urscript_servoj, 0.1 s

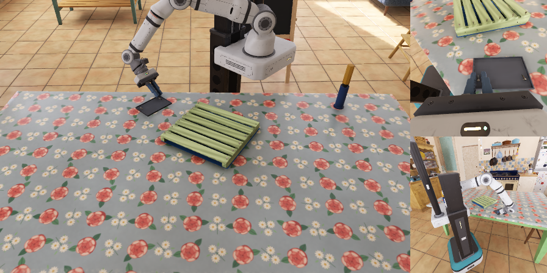R joints 130 67 77 36 79 26, -171 -477 793, 78 5 -62, 6 -100 0, 12. Torso joints 518. Base. Camera 957 -1316 1672, -54 55 -64, 72 69 0
servoj([2.2610, 1.1721, 1.3359, 0.6312, 1.3856, 0.4562])
rq_move(228)
set_torso([0.518])
set_base([0.000, 0.000, 0.0000])

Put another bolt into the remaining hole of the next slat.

servoj([2.2648, 1.1689, 1.3484, 0.6421, 1.3731, 0.4574])
set_base([0.000, 0.000, 0.0005])
